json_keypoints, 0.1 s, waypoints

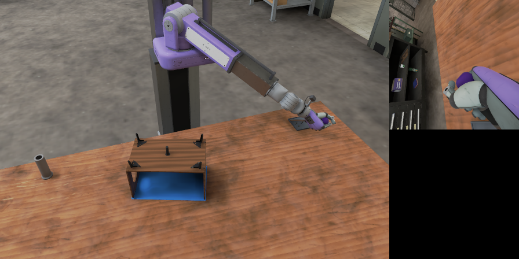R 612 561 87, -11 98 -19, 76 -4 -65, 0, tips 36 65 102, 19 31 73, 5 29 74, -8 26 69, -20 27 69. Base. Camera 1567 -364 1031, -74 20 -64, 29 96 -3
{"arm": {"points": [625.5, 443.7, 109.4, 604.9, 561.3, 93.4, 620.0, 560.4, 80.4], "thumb": [36.4, 65.3, 101.6], "index": [18.9, 31.4, 73.4], "middle": [5.1, 28.6, 73.7], "ring": [-8.2, 25.7, 69.2], "little": [-20.2, 27.2, 69.1]}, "base": [0.0, 0.0, 0.000]}

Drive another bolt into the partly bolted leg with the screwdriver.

{"arm": {"points": [625.0, 443.8, 109.2, 604.8, 561.5, 94.0, 620.0, 560.7, 81.1], "thumb": [34.2, 68.7, 99.9], "index": [19.4, 30.4, 64.5], "middle": [5.2, 28.1, 71.9], "ring": [-8.6, 28.7, 52.3], "little": [-17.2, 27.2, 52.3]}, "base": [0.0, 0.3, 0.000]}
